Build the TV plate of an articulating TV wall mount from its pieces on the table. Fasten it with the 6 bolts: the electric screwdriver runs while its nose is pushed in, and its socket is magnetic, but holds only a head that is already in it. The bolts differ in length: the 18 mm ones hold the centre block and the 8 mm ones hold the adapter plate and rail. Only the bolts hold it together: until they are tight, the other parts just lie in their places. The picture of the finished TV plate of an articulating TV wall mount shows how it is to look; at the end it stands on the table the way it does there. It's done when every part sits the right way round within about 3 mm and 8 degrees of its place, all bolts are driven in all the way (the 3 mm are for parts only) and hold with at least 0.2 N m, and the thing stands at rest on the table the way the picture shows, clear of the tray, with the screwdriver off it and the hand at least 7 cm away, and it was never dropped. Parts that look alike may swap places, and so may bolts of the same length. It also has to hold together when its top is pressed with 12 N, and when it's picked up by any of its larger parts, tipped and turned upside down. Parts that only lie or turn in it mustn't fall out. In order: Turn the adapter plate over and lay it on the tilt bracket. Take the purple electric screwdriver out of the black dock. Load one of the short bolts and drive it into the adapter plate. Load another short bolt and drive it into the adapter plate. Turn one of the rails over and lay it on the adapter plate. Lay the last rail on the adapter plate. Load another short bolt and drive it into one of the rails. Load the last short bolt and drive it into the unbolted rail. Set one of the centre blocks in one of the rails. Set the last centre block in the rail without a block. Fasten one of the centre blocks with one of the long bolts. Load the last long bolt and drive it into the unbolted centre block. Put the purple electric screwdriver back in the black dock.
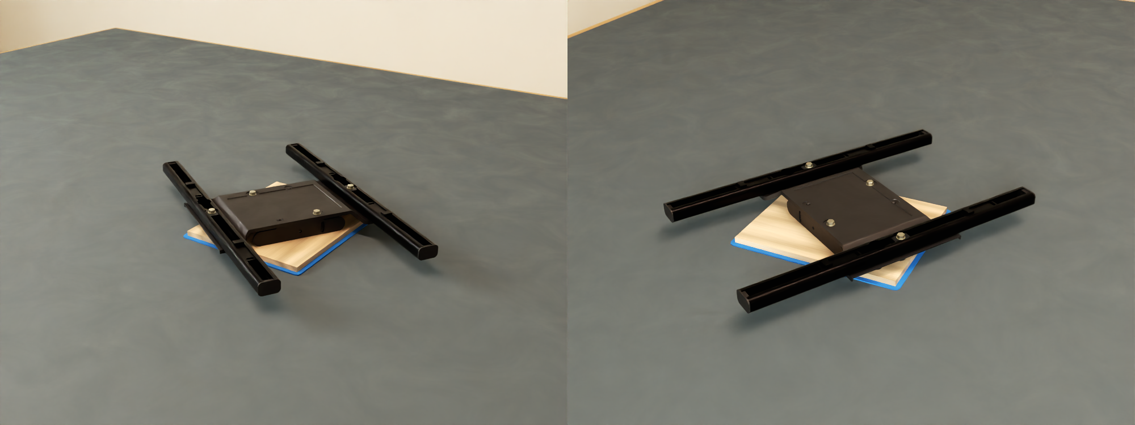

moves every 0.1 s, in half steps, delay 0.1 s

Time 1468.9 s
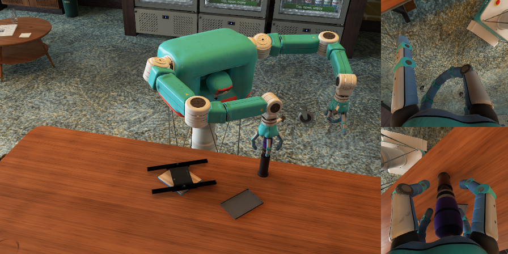C535 R585754567504600498492499400076t500456623i544500623m500544623r456500623e511701554 L671756615500600500402500478000t500503610i583500619m500496610r424500622e669690686

R499416502
R499416502
R499420502
R499430502
R499448502
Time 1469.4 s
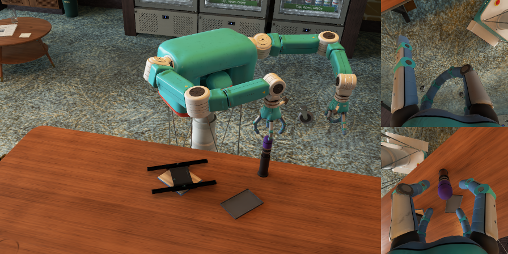C535 R585731567504600498492498400076t500456623i544500623m500544623r456500623e512690554 L671756615500600500402500478000t500503610i583500619m500496610r424500622e669690686

R501466503
hold
R499494502
hold
hold
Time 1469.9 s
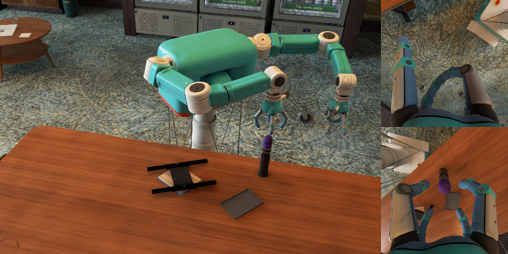C535 R585726567504600498492498400076t500456623i544500623m500544623r456500623e513686555 L671756615500600500402500478000t500503610i583500619m500496610r424500622e669690686

hold
hold
hold
hold
hold
